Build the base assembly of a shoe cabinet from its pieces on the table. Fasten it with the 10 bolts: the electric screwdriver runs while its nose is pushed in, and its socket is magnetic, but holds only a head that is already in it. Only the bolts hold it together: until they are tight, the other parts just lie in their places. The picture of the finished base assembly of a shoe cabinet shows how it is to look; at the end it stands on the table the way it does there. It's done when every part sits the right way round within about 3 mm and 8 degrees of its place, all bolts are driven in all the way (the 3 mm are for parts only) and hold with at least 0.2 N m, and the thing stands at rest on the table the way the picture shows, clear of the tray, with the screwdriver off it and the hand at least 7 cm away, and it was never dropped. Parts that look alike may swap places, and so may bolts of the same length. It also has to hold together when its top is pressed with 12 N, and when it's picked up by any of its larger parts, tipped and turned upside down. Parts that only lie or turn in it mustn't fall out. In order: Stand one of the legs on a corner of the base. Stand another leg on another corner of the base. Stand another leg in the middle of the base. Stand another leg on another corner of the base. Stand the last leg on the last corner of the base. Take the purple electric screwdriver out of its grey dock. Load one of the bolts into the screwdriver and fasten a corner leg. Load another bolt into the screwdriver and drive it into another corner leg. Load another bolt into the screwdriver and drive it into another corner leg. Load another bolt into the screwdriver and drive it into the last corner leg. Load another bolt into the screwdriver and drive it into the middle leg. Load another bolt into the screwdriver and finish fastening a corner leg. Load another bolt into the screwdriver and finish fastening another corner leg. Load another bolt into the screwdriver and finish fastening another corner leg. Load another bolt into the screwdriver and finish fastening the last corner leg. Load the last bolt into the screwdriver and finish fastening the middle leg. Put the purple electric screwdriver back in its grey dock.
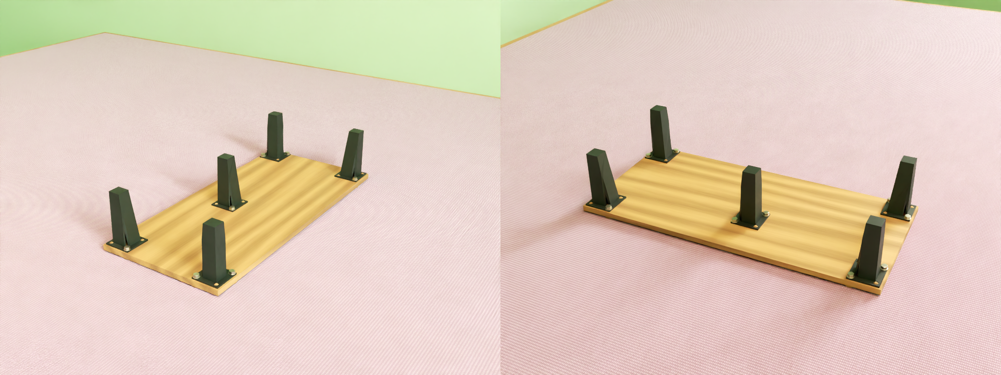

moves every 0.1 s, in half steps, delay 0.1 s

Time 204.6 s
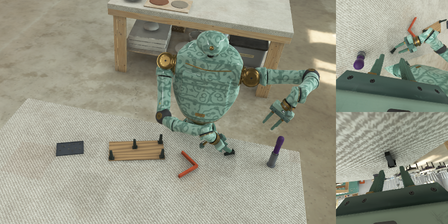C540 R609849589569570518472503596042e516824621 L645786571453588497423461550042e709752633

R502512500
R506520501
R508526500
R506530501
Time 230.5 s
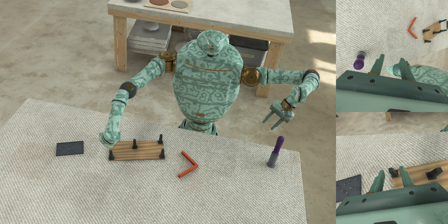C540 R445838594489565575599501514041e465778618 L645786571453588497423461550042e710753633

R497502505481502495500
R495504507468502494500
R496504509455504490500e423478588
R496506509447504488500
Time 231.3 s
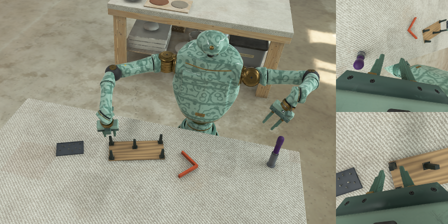C540 R443841596503597523599495511041e441773655 L645786571453588497423461550042e710753633

R497498505466504492500
R498500502479502496500
R500500500489500498500
R500500500
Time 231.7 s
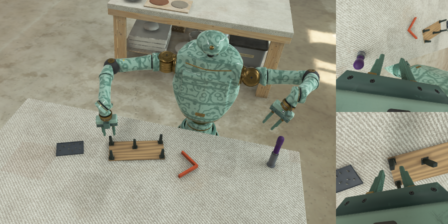C540 R443841596506600505599493511041e439773665 L645786571453588497423461550042e710753633

R500500502500500498500
hold
hold
hold
hold
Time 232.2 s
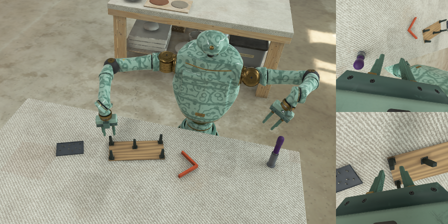C540 R443841597507600505599492510041e439773665 L645786571453588497423461550042e710753633

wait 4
R500502500
R500510502
R501520504
R503528504
R502530502
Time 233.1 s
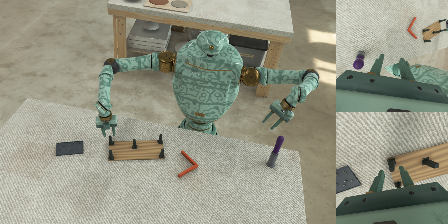C540 R443845597507600505599492511041e439774665 L645786571453588497423461550042e710753633

R504530501
R504526501
R502522502
R502516500
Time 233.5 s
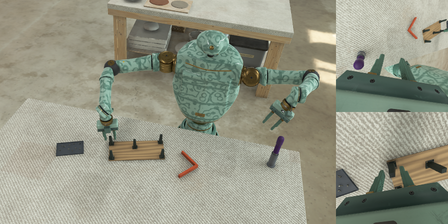C540 R444851597507600505599492511041e439776664 L645786571453588497423461550042e710753633

R500510500
R500504502
hold
hold
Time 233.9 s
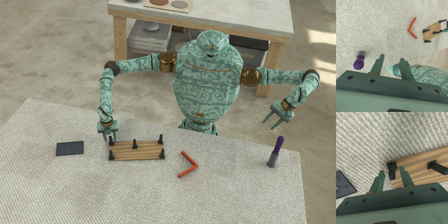C540 R444852597507600505599492511041e439776664 L645786571453588497423461550042e710753633

R500500500500500500460
R500500500500500500460
R500500500500500500464
hold
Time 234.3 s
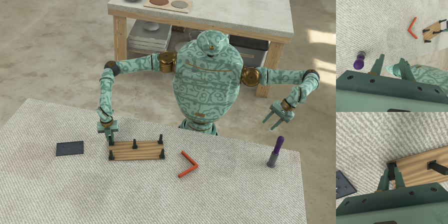C540 R444852597507600505599492510015e439776664 L645786571453588497423461550042e710753633

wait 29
R500492500
R500484500
R500474498
R501466496498500500500
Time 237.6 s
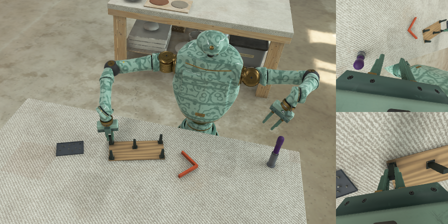C540 R444849597507600505599492511015e439775664 L645786571453588497423461550042e710753633

R504470487494500503500
R506484480493500505500
R508498480493498505500
R507510482493498505500
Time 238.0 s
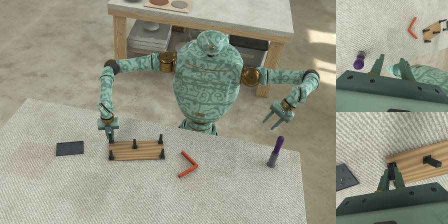C540 R445846593504600500599496511015e439775664 L645786571453588497423461550042e710753633

R506510489494500503500
R503504495
R500500500498500500500
hold
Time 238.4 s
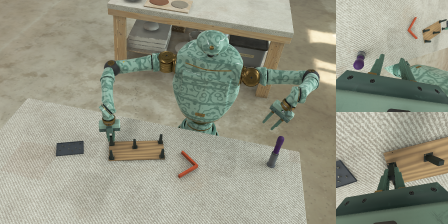C540 R446847591503600498599498511015e439775663 L645786571453588497423461550042e710753633

hold
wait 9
R499500504500500502500
R500502510
R499504516500500502500
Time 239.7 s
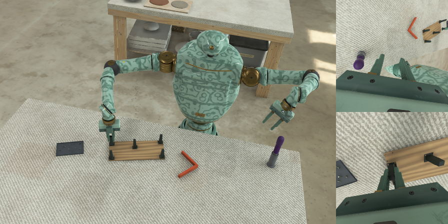C540 R445847592502600498599498511015e439775664 L645786571453588497423461550042e710753633

R496508523498500502500
R497510525498502502500
R499512525500502502500
R499512516500500502500
